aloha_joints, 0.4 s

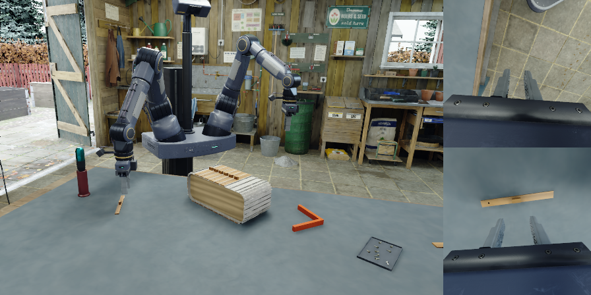R joints 8 42 -43 99 21 36 60, 389 -466 71, 0 0 -100, -90 43 0, 44. L joints -31 26 -49 97 0 60 44, 452 299 254, 0 0 -100, -85 53 0, 24. Torso joints 533. Base. Camera 1524 -759 567, -81 52 -28, 53 85 3
[-0.535, 0.459, -0.856, 1.694, 0.007, 1.040, 0.767, 0.22, 0.142, 0.730, -0.751, 1.734, 0.366, 0.620, 1.048, 0.40, 0.533, 0.000, 0.000, 0.000]

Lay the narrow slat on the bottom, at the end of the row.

[-0.537, 0.460, -0.857, 1.695, 0.005, 1.038, 0.770, 0.22, 0.259, 0.765, -0.693, 1.700, 0.378, 0.588, 0.938, 0.40, 0.533, 0.000, 0.000, 0.000]
